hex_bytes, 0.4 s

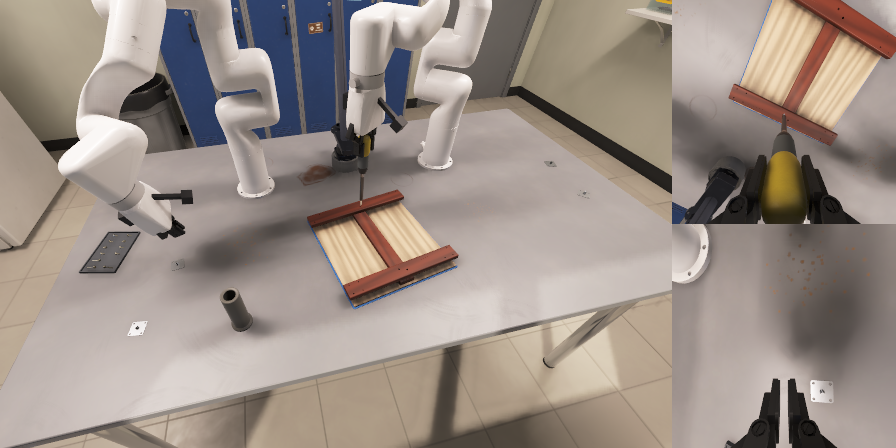R -431 565 556, 19 95 27, 32 20 -93, 8. L 63 412 698, 0 100 0, -64 0 -77, 34. Camera 658, -1 71 71, 100 2 0

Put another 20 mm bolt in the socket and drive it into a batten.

3AC72775F75E5EB967E6A7FA7F7826800800800FFF
